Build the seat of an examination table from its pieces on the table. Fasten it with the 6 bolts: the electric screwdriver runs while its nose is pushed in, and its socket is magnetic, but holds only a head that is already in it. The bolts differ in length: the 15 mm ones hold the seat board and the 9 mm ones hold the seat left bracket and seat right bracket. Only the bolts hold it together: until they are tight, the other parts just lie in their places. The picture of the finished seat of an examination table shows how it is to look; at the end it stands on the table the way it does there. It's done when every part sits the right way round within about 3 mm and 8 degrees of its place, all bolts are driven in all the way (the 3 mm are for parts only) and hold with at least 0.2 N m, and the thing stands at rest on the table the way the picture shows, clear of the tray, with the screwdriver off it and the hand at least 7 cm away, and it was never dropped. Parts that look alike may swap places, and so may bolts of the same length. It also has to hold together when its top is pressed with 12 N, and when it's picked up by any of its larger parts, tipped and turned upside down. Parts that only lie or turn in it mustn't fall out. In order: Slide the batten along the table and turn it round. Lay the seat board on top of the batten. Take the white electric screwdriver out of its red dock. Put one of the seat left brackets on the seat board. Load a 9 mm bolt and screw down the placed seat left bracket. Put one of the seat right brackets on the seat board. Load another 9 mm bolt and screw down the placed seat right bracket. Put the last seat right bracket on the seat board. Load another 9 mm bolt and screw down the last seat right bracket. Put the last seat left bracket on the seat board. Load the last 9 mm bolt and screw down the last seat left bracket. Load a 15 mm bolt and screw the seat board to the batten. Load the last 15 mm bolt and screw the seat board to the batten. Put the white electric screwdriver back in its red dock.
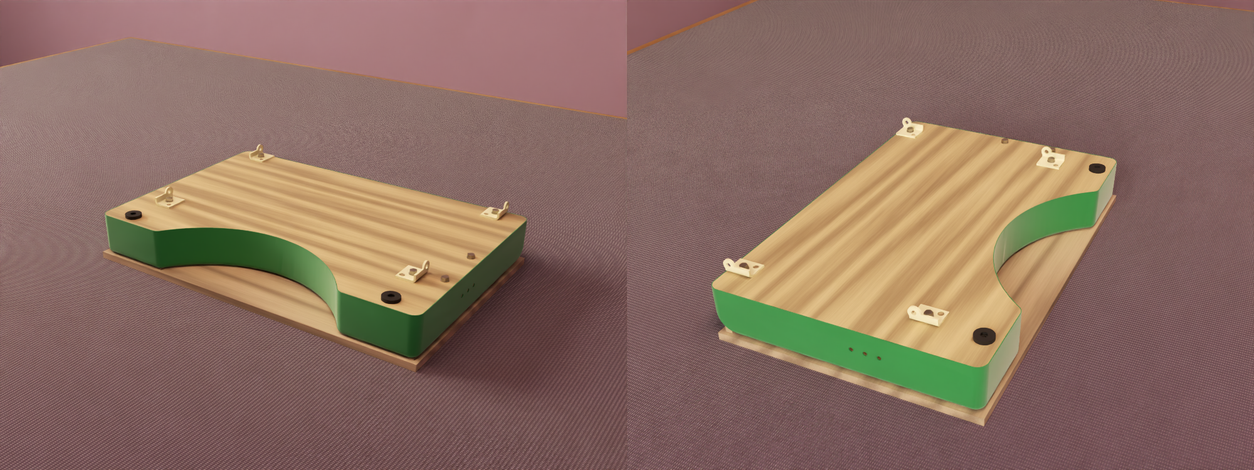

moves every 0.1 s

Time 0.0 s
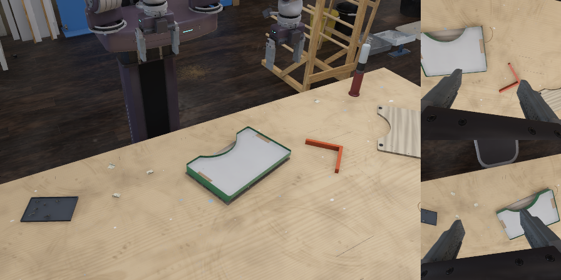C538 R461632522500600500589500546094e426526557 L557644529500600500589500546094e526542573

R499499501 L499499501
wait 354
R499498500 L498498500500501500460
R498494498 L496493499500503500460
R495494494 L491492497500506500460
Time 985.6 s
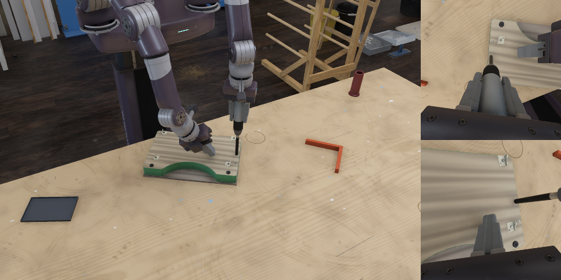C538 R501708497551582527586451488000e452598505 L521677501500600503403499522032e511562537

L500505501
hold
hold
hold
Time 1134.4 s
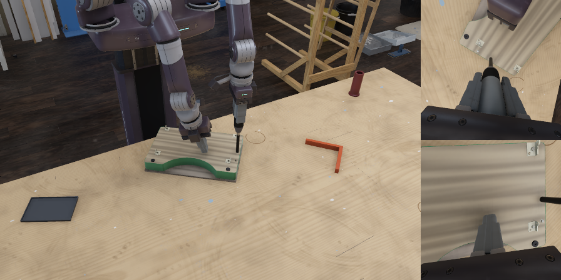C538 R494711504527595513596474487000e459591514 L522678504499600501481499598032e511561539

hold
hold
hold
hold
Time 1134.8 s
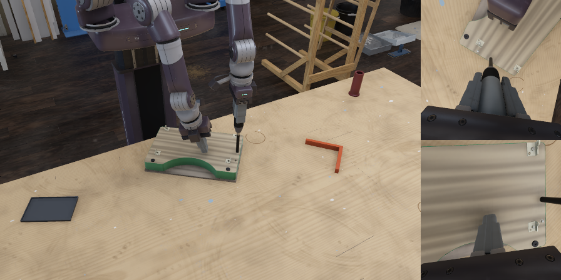C538 R494711504527595513596474487000e459591514 L522678504499600501481499598032e511561539

hold
hold
hold
hold
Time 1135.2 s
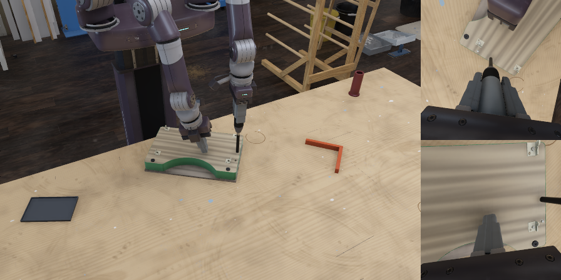C538 R494711504527595513596474487000e459591514 L522678504499600501481499598032e511561539

hold
hold
hold
hold
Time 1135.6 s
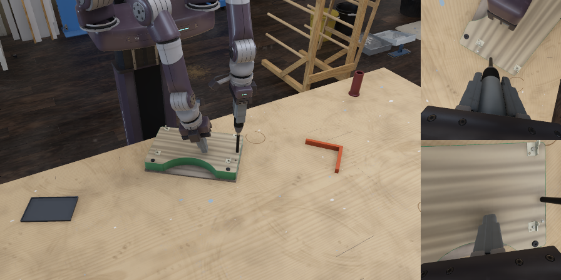C538 R494711504527595513596474487000e459591514 L522678504499600501481499598032e511561539

hold
hold
hold
hold
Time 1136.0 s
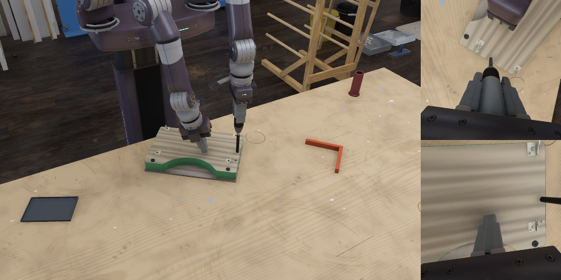C538 R494711504527595513596474487000e459591514 L522678504499600501481499598032e511561539

hold
hold
hold
hold
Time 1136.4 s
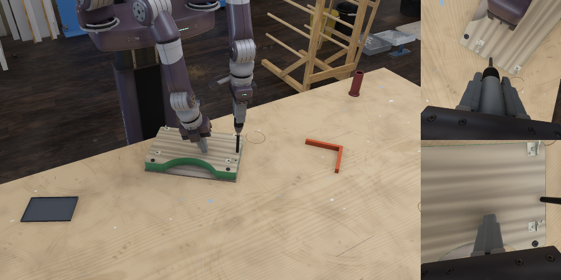C538 R494711504527595513596474487000e459591514 L522678504499600501481499598032e511561539

L500499501499501499500
L500499501499509499500
L500499501500521500500
L500498500500534500500
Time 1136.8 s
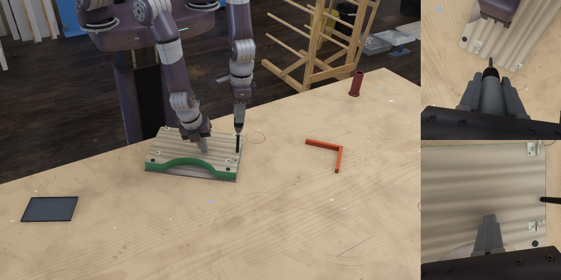C538 R494711504527595513596474487000e459591514 L522678504499600500497500600032e511561539

L499498501500544499500
L499498501499549499500
L500499502499550500500
L501499501500550500500
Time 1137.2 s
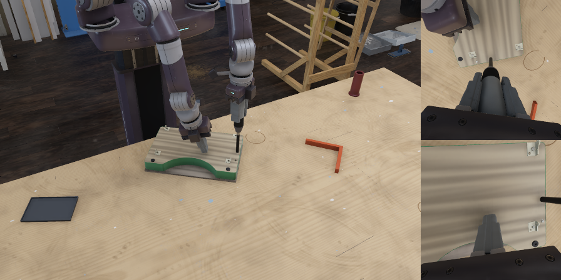C538 R494711504527595513596474487000e459591514 L522678504500600500562500578032e511561539

L500499501500550500500
L500498501500550499500
L500498501499549499500
L500498501500550500500
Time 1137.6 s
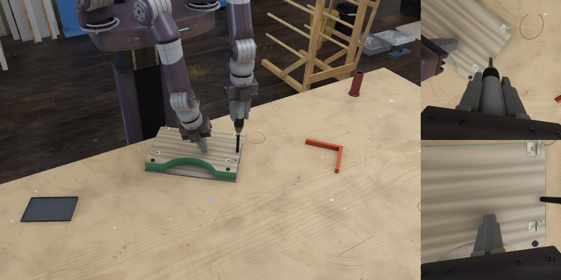C538 R494711504527595514596474487000e459591514 L522678504499600500599501515032e512561539

L500498501500550499500
L500498501500550499500
L501498500500550499500
L501498500500550499500
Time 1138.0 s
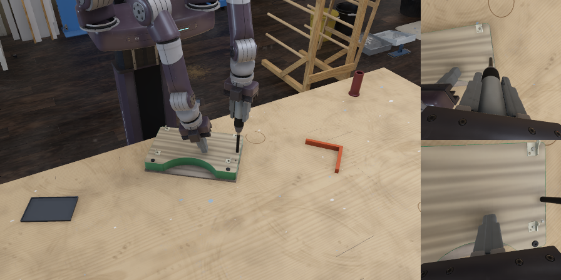C538 R494711504527595513596474487000e459591514 L522678504499600500582501443032e512561539

L501498500500549499500
L501498500500549499500
L500498500500550499500
L500499500499550499500
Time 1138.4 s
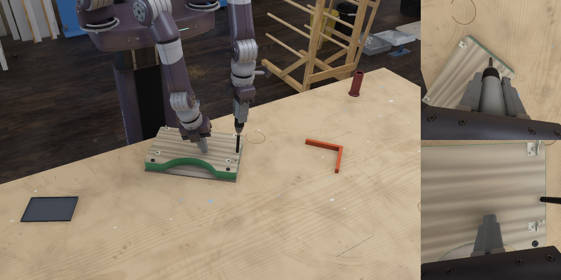C538 R494711504527595513596474487000e459591514 L523678504499600501522501402032e512561539

L500499500499551499500
L499499500499550499500
L499499500500549499500
L499499500500544499500
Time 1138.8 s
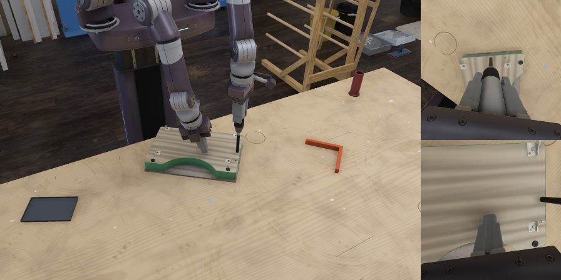C538 R494711504527595513596474487000e459591514 L522678504499600501449500414032e512561539

L499499500499535499500
L500499501499522499500
hold
L500499500
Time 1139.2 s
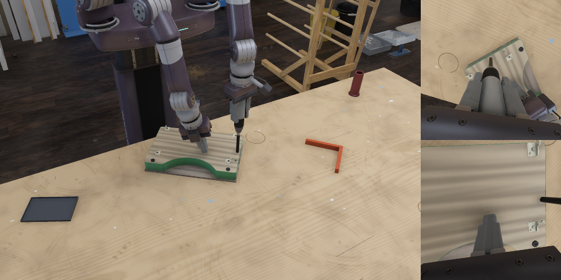C538 R494711504527595513596474487000e459591514 L522678504500600500422500437032e512561539

L500499500500500499500
hold
hold
hold
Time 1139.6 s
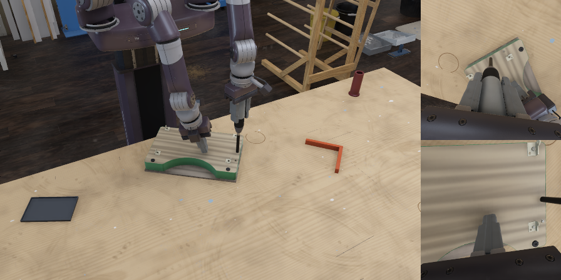C538 R494711504527595514596474487000e459591514 L522678504500600501422500437032e512561539

hold
hold
hold
hold
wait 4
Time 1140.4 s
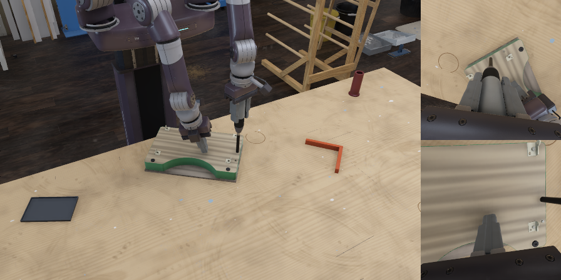C538 R494711504527595513596474487000e459591514 L522678504500600501422500437032e512561539

hold
hold
hold
hold
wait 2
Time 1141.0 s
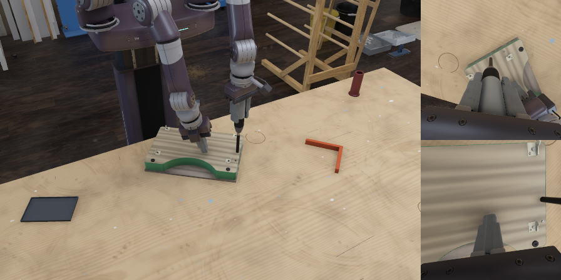C538 R494711504527595513596474487000e459591514 L522678504500600501422500437032e512561539

hold
hold
hold
hold
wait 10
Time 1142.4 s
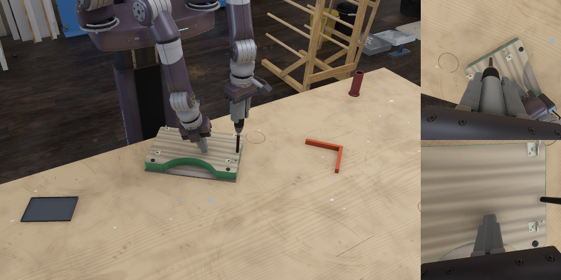C538 R494711504527595513596474487000e459591514 L522678504500600501422500437032e512561539

hold
hold
hold
hold
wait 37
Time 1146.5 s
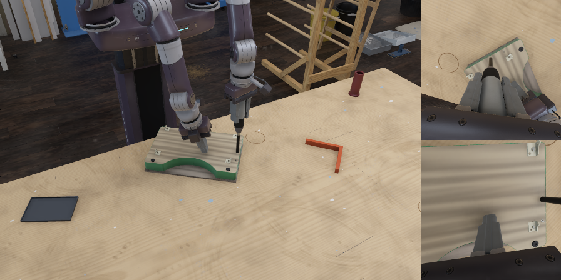C538 R494711504527595513596474487000e459591514 L522678504500600501422500437032e512561539

hold
hold
hold
hold
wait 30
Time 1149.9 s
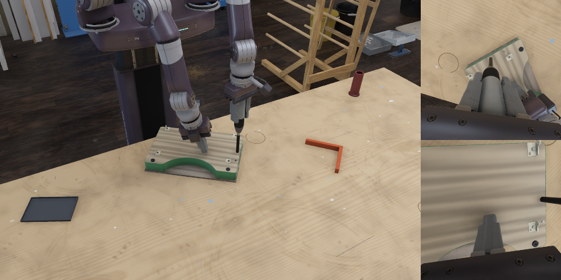C538 R494711504527595513596474487000e459591514 L522678504500600501422500437032e512561539

L499499501
hold
hold
hold
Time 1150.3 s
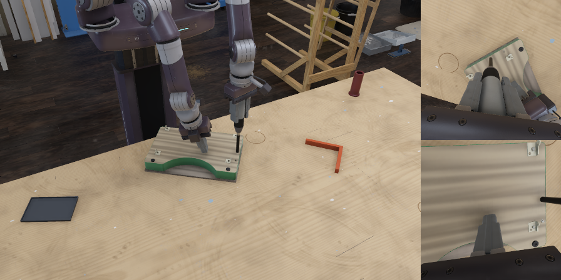C538 R494711504527595513596474487000e459591514 L522678504500600501422500437032e511561539

hold
hold
hold
hold
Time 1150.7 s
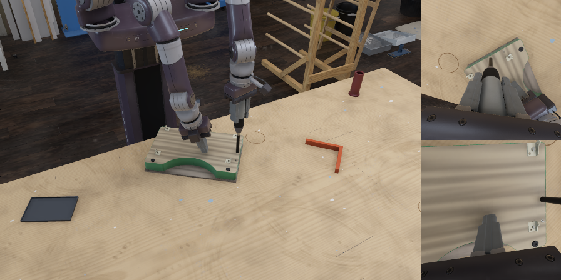C538 R494711504527595513596474487000e459591514 L522678504500600501422500437032e511561539

hold
hold
hold
hold
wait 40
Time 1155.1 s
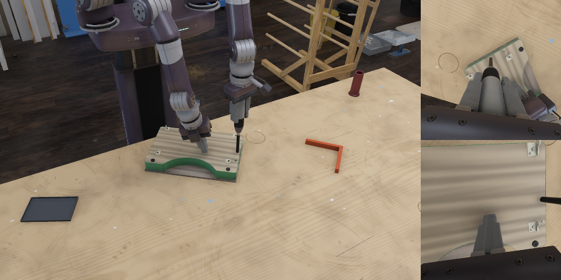C538 R494711504527595513596474487000e459591514 L522678504500600501422500437032e511561539

L499498501
hold
L499500501
L499503501
